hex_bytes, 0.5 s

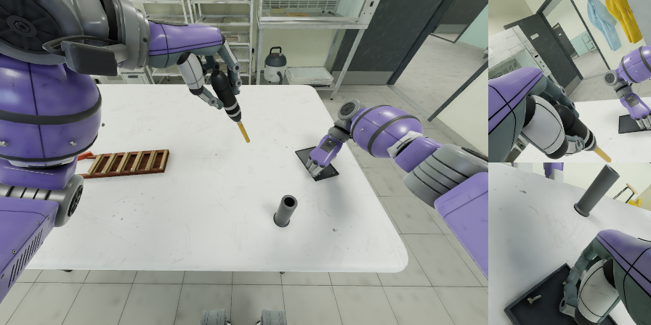R 258 475 345, -3 100 -3, -76 -4 -65, 0, tips 18 39 106, 19 52 107, 7 44 69, -10 40 62. L -33 145 286, 36 90 25, -65 43 -62, 22, tips 15 -25 125, 23 -62 125, 6 -61 126, -10 -43 56. Base. Head 0 50. Camera 1235, 0 77 64, 100 0 0

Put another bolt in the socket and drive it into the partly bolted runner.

7FF80175C800800800FF880080C7FD7FD7F08018018087DE8008137CE800800800800800800EDD8008008008008008007FC7F380A800800800800800800800800
